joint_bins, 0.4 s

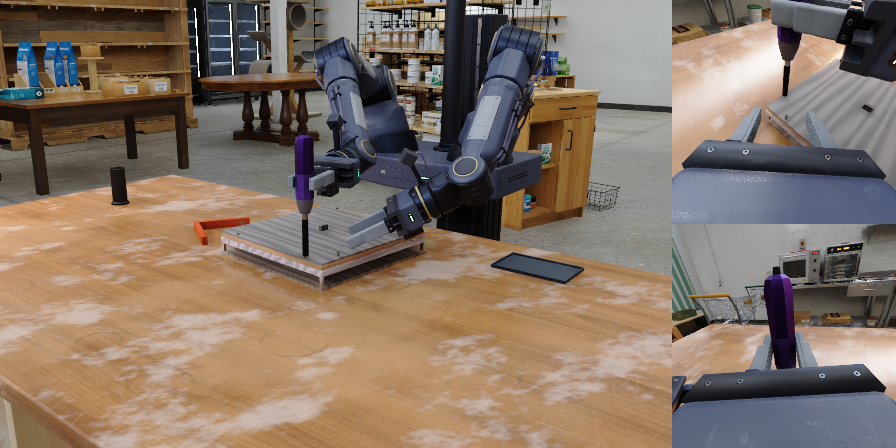R joints -26 84 7 55 18 -46 -38, 751 170 190, 97 26 -2, 26 -97 1, 30. L joints 20 63 -5 62 66 53 56, 694 239 94, 54 -71 -45, -80 -60 0, 64. Torso joints 505. Base. Camera 1568 932 431, -74 -62 -27, -64 76 0

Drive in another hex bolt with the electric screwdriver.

128 129 128 127 128 129 128 0 128 128 128 128 128 128 128 149 128 128 128 128
